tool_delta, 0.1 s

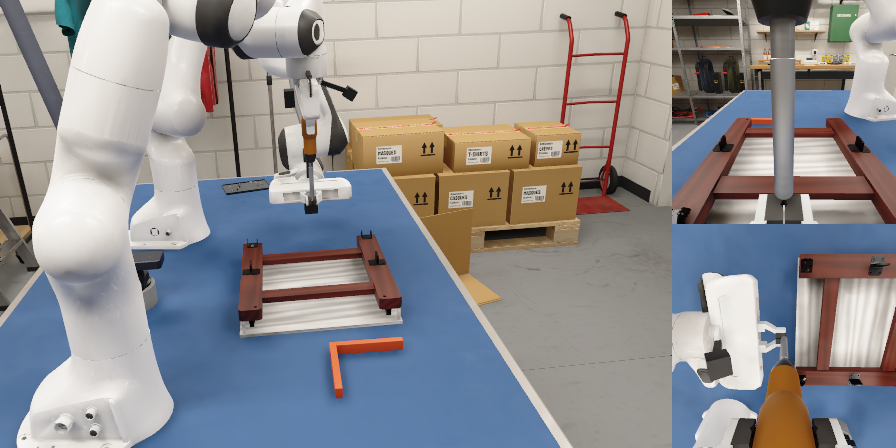R -68 296 1305, 0 100 2, 11 2 -99, 35. L -72 478 1317, 12 0 -99, -99 0 -12, 1. Camera 618, -1 38 93, 100 3 0

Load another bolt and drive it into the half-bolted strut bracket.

R500500501500500500465 L501500500500500500511
